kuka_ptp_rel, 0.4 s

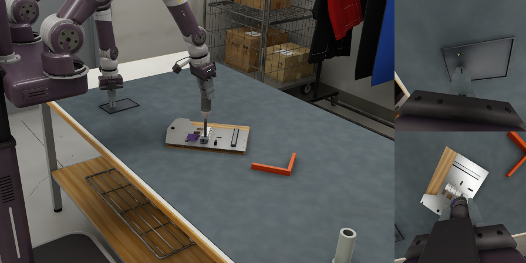R joints 6 41 23 85 -2 17 2, 549 -243 201, 25 -4 -97, -10 -99 1, 36. L joints 8 52 46 76 19 9 -134, 401 222 26, -2 -5 -100, 96 -29 0, 2. Torso joints 807. Base. Camera -430 -1482 845, 54 71 -45, 80 -59 2

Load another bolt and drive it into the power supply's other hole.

R: PTP_REL {A1 0.17, A2 -5.64, A3 -0.67, A4 3.50, A5 6.11, A6 3.06, A7 -6.47}
R: GRIP(26.1)
L: PTP_REL {A1 -0.31, A2 -9.38, A3 1.69, A4 5.44, A5 6.71, A6 2.62, A7 4.05}
L: GRIP(0.0)
